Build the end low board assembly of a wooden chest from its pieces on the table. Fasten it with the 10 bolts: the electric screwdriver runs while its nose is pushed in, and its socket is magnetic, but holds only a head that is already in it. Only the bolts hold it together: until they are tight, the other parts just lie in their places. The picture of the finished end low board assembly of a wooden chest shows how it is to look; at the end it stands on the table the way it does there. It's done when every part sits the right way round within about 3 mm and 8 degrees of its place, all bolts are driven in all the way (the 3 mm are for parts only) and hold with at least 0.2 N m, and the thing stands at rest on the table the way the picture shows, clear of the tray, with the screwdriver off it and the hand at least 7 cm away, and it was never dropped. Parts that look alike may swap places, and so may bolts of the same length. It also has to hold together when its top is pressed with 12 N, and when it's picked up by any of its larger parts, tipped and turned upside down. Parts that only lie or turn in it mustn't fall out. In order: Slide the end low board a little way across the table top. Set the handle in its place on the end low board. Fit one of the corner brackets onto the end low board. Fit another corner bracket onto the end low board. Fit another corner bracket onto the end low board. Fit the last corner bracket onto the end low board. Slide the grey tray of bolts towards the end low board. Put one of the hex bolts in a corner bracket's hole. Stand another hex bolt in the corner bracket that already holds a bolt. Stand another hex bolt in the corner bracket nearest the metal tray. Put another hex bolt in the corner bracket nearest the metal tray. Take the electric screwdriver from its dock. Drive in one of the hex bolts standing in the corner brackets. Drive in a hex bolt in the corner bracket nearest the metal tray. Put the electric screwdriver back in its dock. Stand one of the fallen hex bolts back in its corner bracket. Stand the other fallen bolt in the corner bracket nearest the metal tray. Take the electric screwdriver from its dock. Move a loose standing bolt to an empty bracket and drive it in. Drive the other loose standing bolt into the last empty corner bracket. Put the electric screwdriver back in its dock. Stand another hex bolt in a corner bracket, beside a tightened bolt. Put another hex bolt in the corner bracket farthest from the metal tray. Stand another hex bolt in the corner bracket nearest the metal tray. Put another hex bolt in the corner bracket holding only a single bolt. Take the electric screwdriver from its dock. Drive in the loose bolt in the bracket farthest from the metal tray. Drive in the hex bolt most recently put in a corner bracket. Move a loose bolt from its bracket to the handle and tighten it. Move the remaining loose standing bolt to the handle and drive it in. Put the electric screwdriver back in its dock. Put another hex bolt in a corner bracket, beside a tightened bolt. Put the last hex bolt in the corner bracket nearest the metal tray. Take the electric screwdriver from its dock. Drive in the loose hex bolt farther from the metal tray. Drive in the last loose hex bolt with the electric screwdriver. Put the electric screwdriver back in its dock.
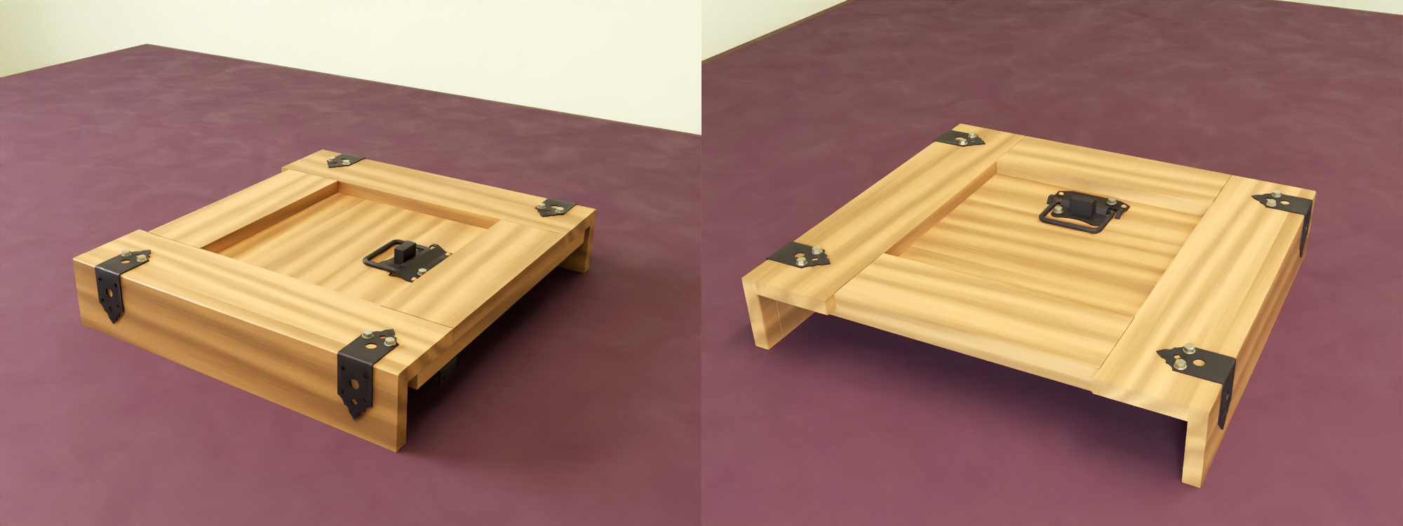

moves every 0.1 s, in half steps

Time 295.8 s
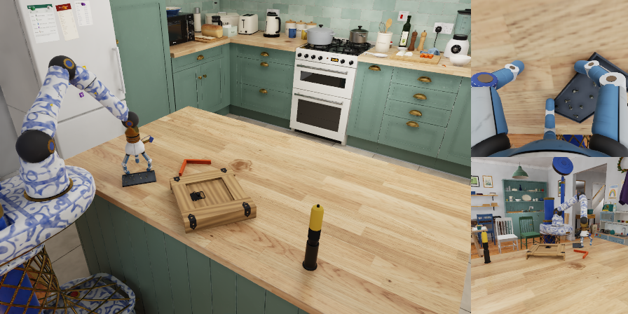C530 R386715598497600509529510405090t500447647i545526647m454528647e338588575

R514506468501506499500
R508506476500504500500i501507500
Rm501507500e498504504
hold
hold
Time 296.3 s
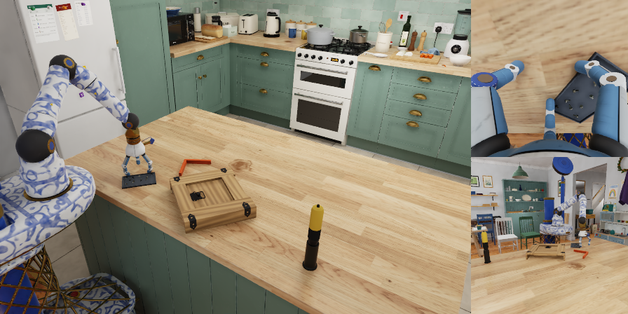C530 R388715595497600509526510404090t500447647i546526647m454528647e339587575

Rm500506500
hold
R502504496
R500502500m500505500
R498500504
R498496507500498500500
R497490508m500502499
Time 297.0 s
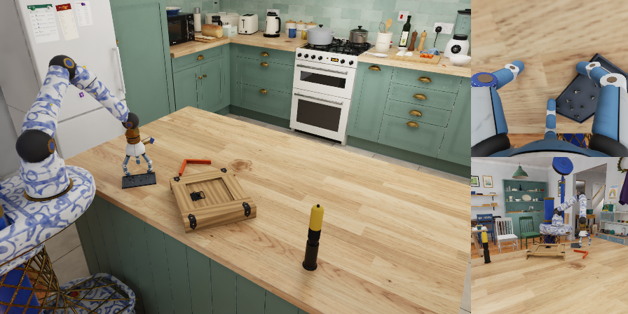C530 R387715596497600509527510404093t500447647i546530647m455531647e338587575

R497482508i501502499m500501499
R498476507i500497500m500495500
R503470500i500494500
R509470483499500499500t500501499i499494500m501494500
R517474462494500497500t500506499i493493500m507493500
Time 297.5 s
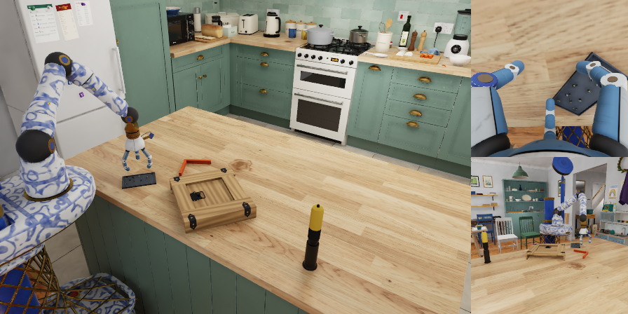C530 R388709596498600509527509404091t500447647i546528646m455528646e336583572

R525478444492500497500t500515498i481488497m519488497
R528480436490502498500t500526495i469482492m531482492
R526484440492502500500t500497501i504502501m496502501
R523488451493500498500
R517490465493500498500i519511504
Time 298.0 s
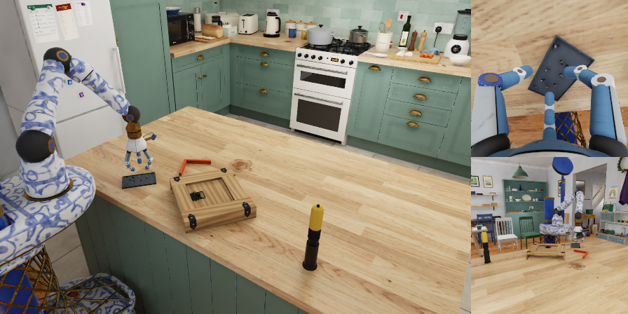C530 R394704580500600502527503404067t500456646i535520646m466520646e338579569

R506496483
R502500496
hold
hold
hold
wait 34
